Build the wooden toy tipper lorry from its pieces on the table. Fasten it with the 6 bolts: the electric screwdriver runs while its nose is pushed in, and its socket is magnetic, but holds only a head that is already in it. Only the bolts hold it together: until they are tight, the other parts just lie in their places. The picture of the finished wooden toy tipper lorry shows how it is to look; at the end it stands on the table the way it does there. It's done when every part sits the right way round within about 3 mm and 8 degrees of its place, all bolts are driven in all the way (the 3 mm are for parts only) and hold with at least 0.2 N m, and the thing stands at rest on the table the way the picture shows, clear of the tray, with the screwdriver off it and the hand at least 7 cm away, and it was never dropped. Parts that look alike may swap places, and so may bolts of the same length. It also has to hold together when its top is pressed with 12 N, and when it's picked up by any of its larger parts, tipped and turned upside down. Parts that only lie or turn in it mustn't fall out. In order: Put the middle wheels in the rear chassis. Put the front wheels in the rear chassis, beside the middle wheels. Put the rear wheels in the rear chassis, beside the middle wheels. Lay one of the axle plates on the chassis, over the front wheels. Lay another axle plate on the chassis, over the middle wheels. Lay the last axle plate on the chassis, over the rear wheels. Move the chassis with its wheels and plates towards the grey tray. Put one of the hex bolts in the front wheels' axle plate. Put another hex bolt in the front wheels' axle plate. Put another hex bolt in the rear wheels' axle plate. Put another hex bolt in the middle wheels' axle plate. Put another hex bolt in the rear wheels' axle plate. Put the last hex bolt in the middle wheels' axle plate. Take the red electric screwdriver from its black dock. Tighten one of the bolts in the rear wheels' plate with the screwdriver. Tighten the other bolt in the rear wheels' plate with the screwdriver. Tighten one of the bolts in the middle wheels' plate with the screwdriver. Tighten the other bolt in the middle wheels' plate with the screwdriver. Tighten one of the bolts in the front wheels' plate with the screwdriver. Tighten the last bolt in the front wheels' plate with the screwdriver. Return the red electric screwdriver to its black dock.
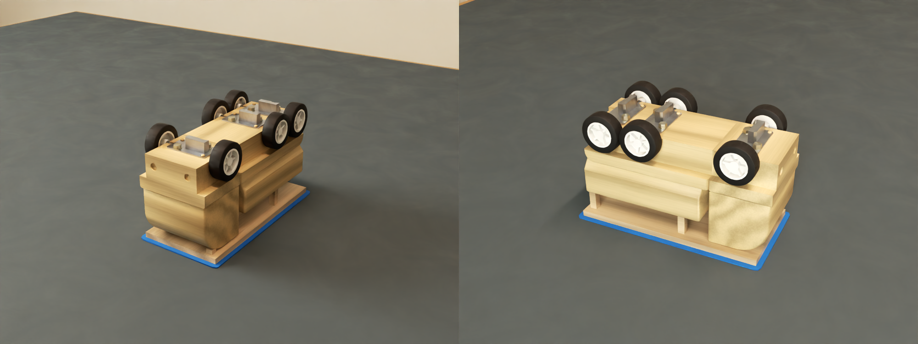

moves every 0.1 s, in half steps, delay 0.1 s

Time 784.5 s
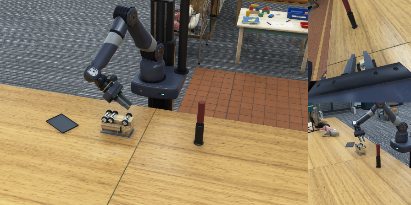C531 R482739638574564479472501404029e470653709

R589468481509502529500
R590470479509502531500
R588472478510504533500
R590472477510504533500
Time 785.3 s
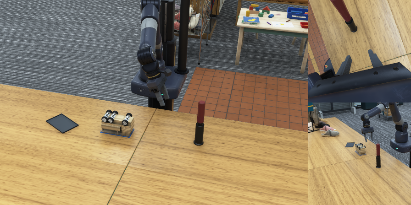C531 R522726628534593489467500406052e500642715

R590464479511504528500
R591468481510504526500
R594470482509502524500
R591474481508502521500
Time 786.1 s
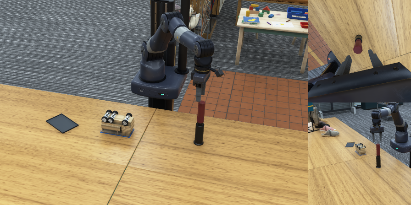C531 R558715619500600500462500407052e526657699

R503502501500500500500
R499498503
hold
hold
hold
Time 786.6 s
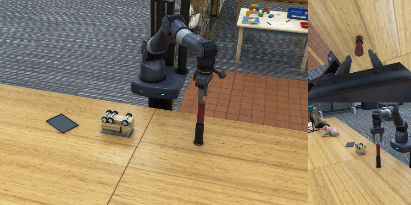C531 R560716619499600501462500407052e528660697

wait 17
R499498503500500500492
R499504503500502500500
R497512503500508500500
R495528504500512500500
R497546503500514500500
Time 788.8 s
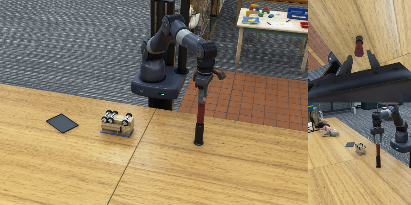C531 R560718619499600501460500408044e528660697

R499556503500510500500
R500558504
R500560504
R500558504
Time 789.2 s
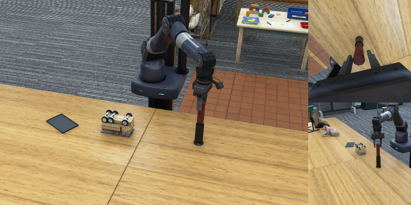C531 R559729619499600501454501411044e528660697

R500548504
R501530502
R500516500
R498506501
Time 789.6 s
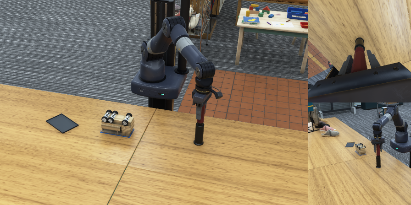C531 R560740620499600501454500411044e529662696

hold
R499498503500500500460
R499498503500500500460
R499498503499500498461
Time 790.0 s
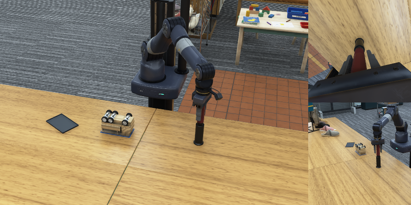C531 R560741620499600501454501411039e529662695

hold
hold
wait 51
R499488503
R499472503
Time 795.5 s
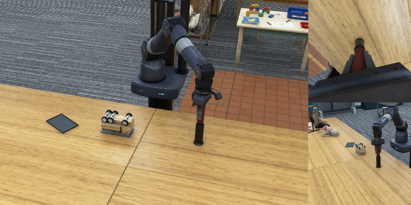C531 R560741620500600501454501411029e528662696

R499444503
R501422502
R502410499
R501410497
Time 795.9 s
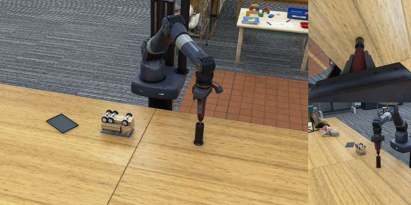C531 R560733620500600501454501411029e528660697

R492416501
R479420506
R451440516
R416468527
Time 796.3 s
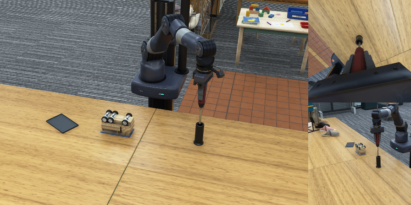C531 R558713619500600501454501411029e527659698

R399494532
R392506532
R392506530
R393500527
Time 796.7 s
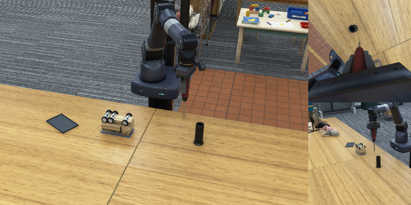C531 R538710625500600501454501411029e516648707

R393498527
R395498527
R397500526
R393502527
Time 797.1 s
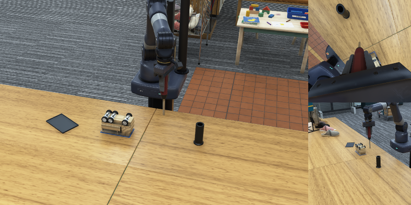C531 R515711631500600501454501411029e506642714

R394502529
R392504530
R391506528
R393506523
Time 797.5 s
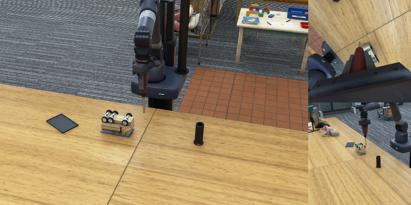C531 R491712637501600501454501411029e498639720

R394506520
R391506522
R393506523
R401506522
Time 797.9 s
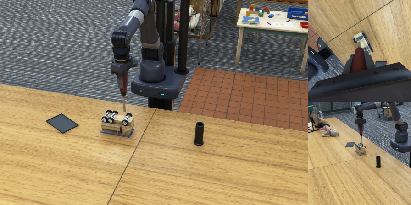C531 R468714641501600501454501411029e490639721

R423504518
R449500513
R473498508
R491498505
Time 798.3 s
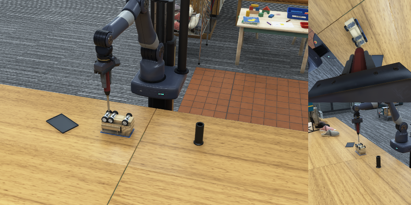C531 R450716645501600501454501411029e484641720

hold
R501496502
hold
hold
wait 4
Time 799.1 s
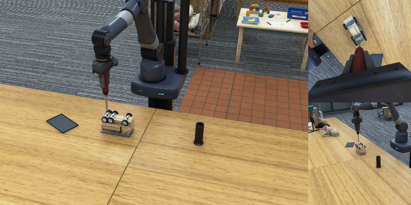C531 R449716645500600501454501411029e484641720

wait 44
R499498503
R497500503
R496504506
R496506508
R496504508
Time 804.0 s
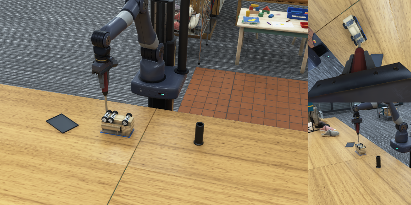C531 R448717646500600501454501411029e483641720

R496504506
R496506506
R498506505
R498506507
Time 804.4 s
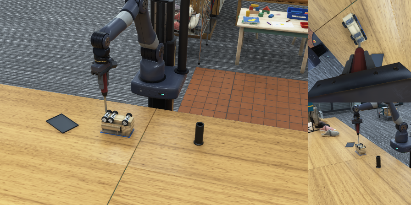C531 R448719647500600501454501411029e483641721

R500506504
R501506504
R501506502
R498506501
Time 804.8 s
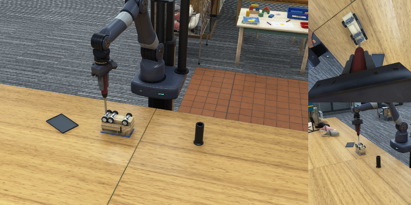C531 R448720647500600501454501411029e483641721

R498508501
R499512503
R499510503501500502500
hold
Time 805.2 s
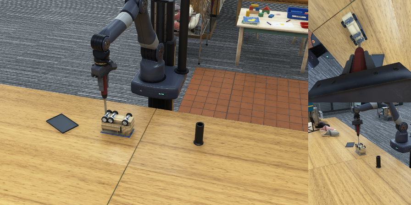C531 R447722647501600500454500411029e483641721

R500506504
R500506504
hold
R499506503
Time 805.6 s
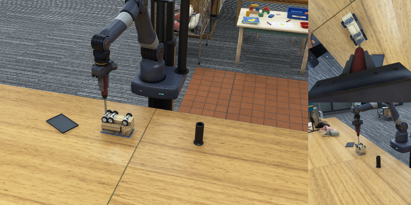C531 R448722647500600500454500411029e483641721

hold
hold
hold
R499506503
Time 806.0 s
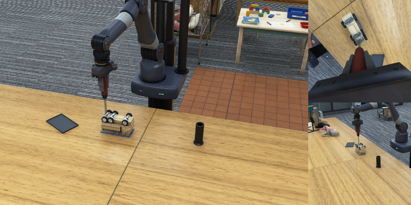C531 R448722647500600500454500411029e483641721

hold
hold
hold
hold
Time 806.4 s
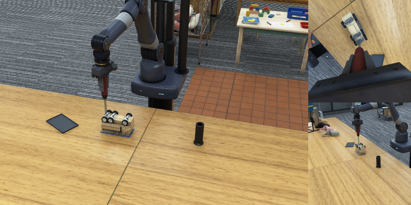C531 R448722647500600500454501411029e483641721

hold
hold
hold
R497506503
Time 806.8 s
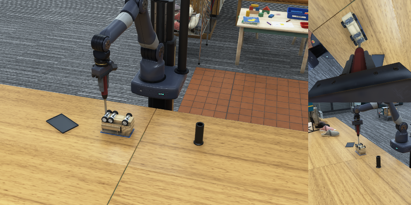C531 R448722647500600500454501411029e483641721

R499506503
R499508503
hold
R499506503
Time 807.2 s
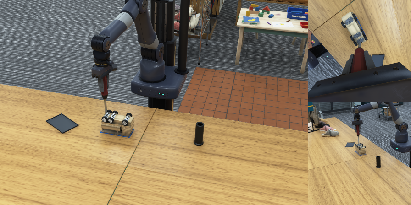C531 R448722647500600501454501411029e483641720

hold
hold
R499506503
hold
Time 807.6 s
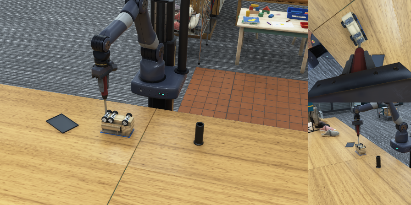C531 R448722647500600501454501411029e483641720

hold
R500506504
hold
hold
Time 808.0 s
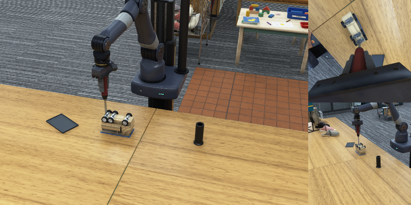C531 R448723647500600500454500411029e483641720

hold
hold
hold
hold
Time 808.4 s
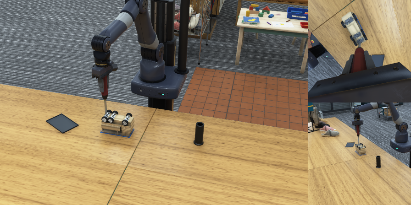C531 R448723647500600500454500411029e483641721

hold
hold
R499500503
R501488502
R505480496
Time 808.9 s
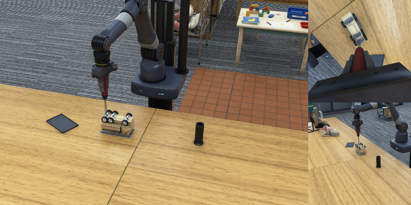C531 R448722647500600500454500411029e483641721

R513476482
R517482472
R515490471
R511494479
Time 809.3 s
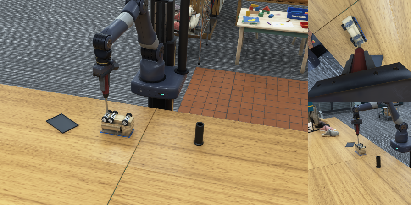C531 R450719643500600501454501411029e484642718

hold
hold
hold
hold
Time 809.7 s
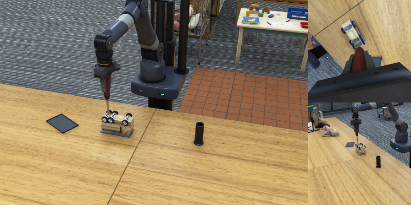C531 R451719640500600501454501411029e484643716

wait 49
R499498503
R496498506
R495500508
R495502508
